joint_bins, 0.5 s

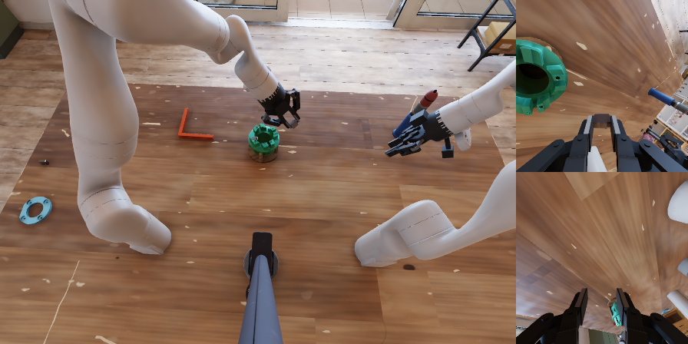R joints -65 26 -38 121 -12 54 95, 335 -382 163, 0 49 -87, -85 47 26, 41. L joints 50 29 23 108 -62 45 -15, 409 -69 177, 0 -54 -84, 50 -73 47, 24. Camera -97 3 806, 45 2 -89, 5 -100 0

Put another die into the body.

116 131 167 115 154 127 104 122 127 127 117 117 171 124 204 44
